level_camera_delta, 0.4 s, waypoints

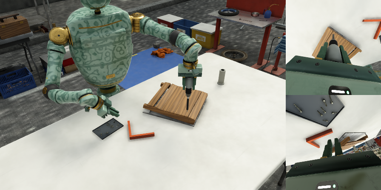R -190 799 991, 61 75 27, -17 -21 96, 10. L 191 655 997, 0 100 0, -99 0 11, 36. Base. Camera 893, -3 57 82, 100 6 0

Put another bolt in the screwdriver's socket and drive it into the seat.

R463513495446430500501 L499499500500500500490
